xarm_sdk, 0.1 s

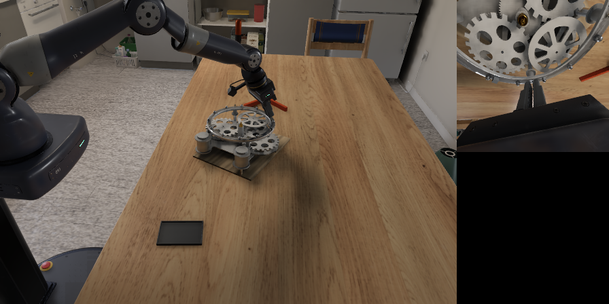R 675 414 888, 36 20 -91, -49 87 0, 6. Base. Camera 643 -616 1439, -8 81 -57, 99 11 1
arm.set_servo_cartesian([675.4, 413.5, 887.8, -179.8, 24.2, -150.3])
arm.set_gripper_position(46)
base.move(0.0, 0.0, 0.0)

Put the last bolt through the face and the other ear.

arm.set_servo_cartesian([675.9, 413.4, 885.9, -179.8, 24.2, -150.4])
arm.set_gripper_position(0)
